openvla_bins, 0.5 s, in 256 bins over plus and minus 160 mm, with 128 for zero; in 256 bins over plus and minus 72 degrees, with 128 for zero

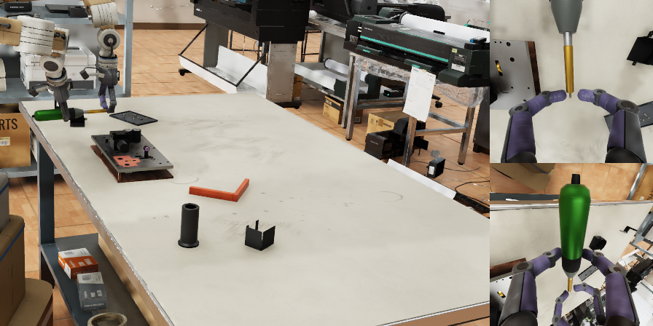R -555 -154 2153, -7 60 80, -38 -76 53, 27, tips 0 -21 145, 0 22 146. L -437 -161 2226, -8 94 33, -49 -32 81, 15, tips 0 17 130, 0 -15 131. Base. Camera 1457, 8 -94 -33

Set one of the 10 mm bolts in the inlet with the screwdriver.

125 129 126 128 128 128 24 128 128 128 128 128 128 135 127 132 128 128 128 28 128 128 128 128 128 128 128 128 128
